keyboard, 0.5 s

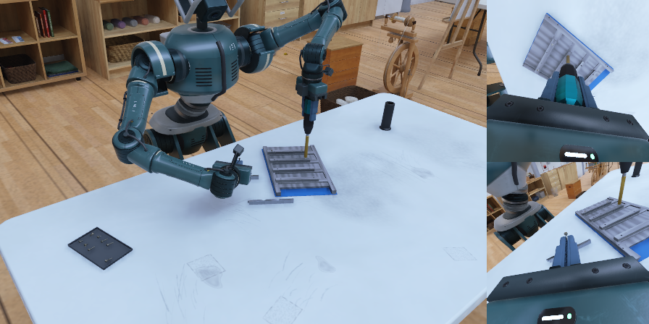R 3 721 1223, 20 25 95, 98 3 -21, 2. L 235 620 1386, 2 100 0, 48 -1 -88, 34. Base. Camera 1575, 1 50 86, 100 -3 0

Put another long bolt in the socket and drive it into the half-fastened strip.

R> d27 f2 w26 i6 q1 l3 x2 L> f1 x33
